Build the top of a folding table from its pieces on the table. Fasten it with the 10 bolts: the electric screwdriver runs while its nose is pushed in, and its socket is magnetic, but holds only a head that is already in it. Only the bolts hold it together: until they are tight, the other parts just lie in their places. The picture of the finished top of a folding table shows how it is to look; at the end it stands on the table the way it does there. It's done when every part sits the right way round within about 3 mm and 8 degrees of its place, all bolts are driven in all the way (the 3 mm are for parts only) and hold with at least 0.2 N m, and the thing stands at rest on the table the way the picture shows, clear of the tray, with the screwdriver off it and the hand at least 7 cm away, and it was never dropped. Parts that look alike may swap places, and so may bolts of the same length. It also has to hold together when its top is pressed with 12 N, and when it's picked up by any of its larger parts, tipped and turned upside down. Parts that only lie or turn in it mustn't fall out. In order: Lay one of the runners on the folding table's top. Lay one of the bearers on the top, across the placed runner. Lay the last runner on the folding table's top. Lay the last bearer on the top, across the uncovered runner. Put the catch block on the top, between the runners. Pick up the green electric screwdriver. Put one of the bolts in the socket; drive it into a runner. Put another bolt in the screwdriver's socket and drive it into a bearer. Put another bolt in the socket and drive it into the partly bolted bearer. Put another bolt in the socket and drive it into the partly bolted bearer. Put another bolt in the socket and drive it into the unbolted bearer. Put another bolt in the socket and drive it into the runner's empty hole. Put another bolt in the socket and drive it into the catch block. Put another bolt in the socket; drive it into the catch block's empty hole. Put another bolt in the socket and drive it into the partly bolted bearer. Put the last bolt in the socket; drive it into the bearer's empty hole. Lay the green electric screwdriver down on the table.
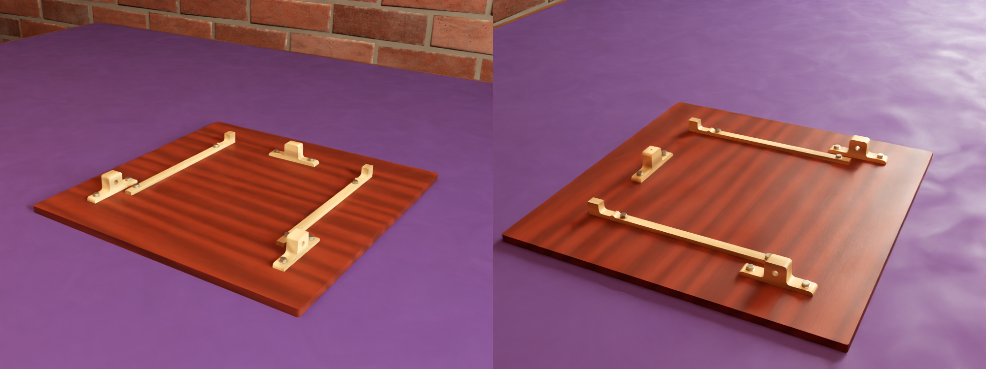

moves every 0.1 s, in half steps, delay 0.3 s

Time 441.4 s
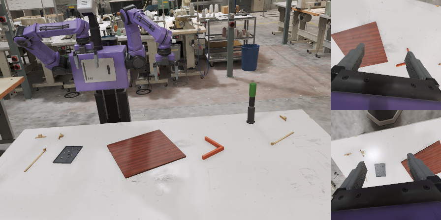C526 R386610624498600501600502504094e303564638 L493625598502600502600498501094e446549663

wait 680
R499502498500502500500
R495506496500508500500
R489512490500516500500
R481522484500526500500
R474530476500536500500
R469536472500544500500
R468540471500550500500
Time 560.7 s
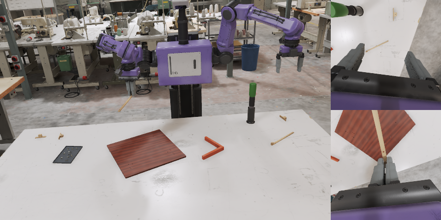C526 R449632570501600498402502520008e411581643 L648625596502600502600498496094e585553649

R535592518500468500500 L563564473500540500500
R541612524500462500500 L575576470500546500500
R545620526500458500500 L577582473500550500500
R547624530500458500500 L571588482499552498500
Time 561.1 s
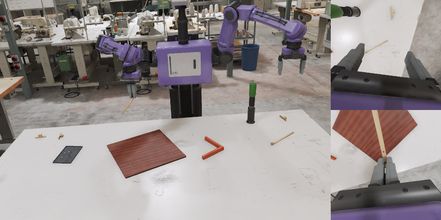C526 R451639572501600498401501512008e409584642 L652630594502600502599498485094e592555646

R547624530499456498500 L560590491499554498500
R545624531499456498500 L549590500499554498500e558536483
R543624532499456498500 L537590510499554498500
R542622533500458500500 L524588520499554498500
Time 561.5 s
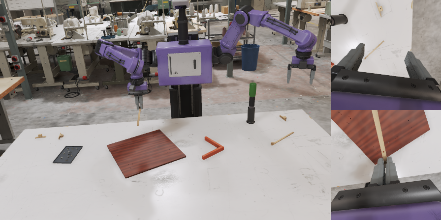C526 R457657575501600499401501490008e408590639 L664642590502600502592499460094e605561641

R538618531500462500500 L512590530499554498500
R529606524499468498500 L500588538497554499500
R522594517499476498500 L486588546500552500494
R515582512499484498500 L473588555500552500500
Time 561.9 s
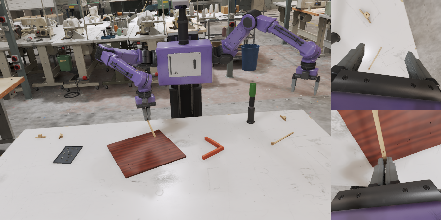C526 R464677580501600500406501467008e409596634 L670656591503600501576499435094e612565640

R508572509 L460588565500552500489e513496520
R504560507 L448588572500554500500
R502542503 L443586575500552500496
R501524502 L444584570500546500500
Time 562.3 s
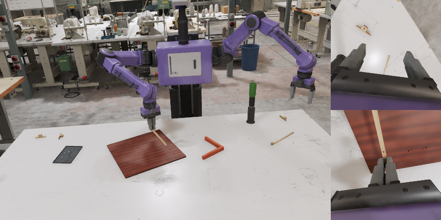C526 R467691582502600500411501455008e411602631 L668670598503600500555498416083e616566643

L453582557500538500500
R500504500 L468580539500526500500
L479574523500516500500
L490562511
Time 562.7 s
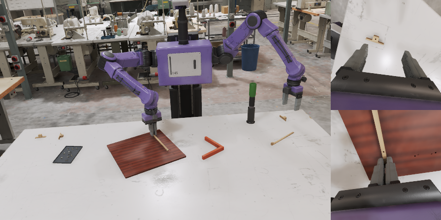C526 R467698583502600500411502454008e412604629 L660684609503600499530498405079e619566646

L494546506500504500503
hold
L498512501500500500497
L500504500
